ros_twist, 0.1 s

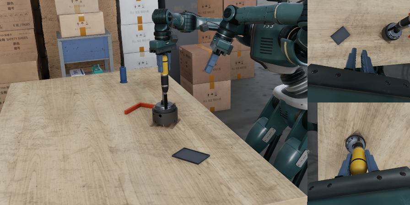R 531 -41 259, 0 1 -100, 87 50 0, 31. L 420 169 293, 42 -11 -90, -26 -96 0, 14. Base. Camera 938 1497 660, -21 -92 -32, -97 24 -6

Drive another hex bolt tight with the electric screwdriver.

right_twist: {linear: {x: 0.008, y: 0.004, z: -0.011}, angular: {x: 0.00, y: 0.00, z: 0.00}}
right_gripper: {position: 0.015}
left_twist: {linear: {x: 0.000, y: 0.000, z: 0.000}, angular: {x: 0.00, y: 0.00, z: 0.00}}
left_gripper: {position: 0.014}
cmd_vel: {linear: {x: 0.000, y: 0.000}, angular: {z: 0.00}}
